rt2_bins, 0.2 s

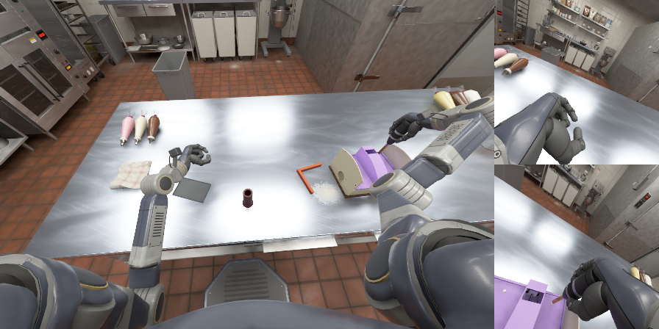R 541 -635 215, 7 3 -100, 98 -17 6, 27, tips 15 26 124, 25 68 125, 5 68 125, -10 43 56, -22 42 51. L 544 112 167, 36 -79 -50, -91 -42 0, 4, tips 17 -33 107, 18 -60 108, 6 -43 74, -10 -41 66, -22 -39 59. Base. Camera 108 -8 675, 59 -4 -80, -7 -100 0

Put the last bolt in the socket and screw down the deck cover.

0 128 127 123 128 128 128 223 128 128 128 128 128 128 128 128 128 128 128 128 128 128 128 128 128 128 128 128 128 246 128 128 128 128 128 128 128 128 128 128 128 128 128 128 128 128 128 128
